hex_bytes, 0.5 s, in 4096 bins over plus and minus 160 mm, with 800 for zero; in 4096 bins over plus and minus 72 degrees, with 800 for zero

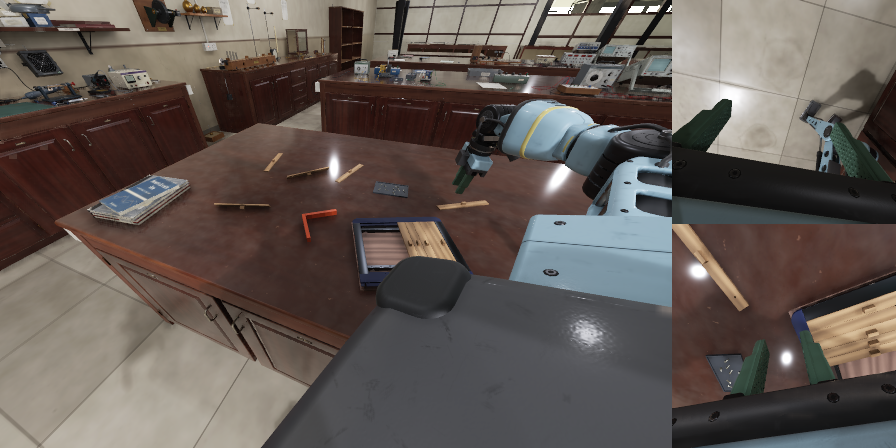R 395 378 627, -8 99 10, -15 9 -99, 36. L -440 384 -397, 0 100 1, 37 -1 93, 110. Base. Head -49 41. Camera 539, 0 65 76, 100 0 0

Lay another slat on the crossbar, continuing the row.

A884966379C56C8C54AD1800800800800800800000800800800800800
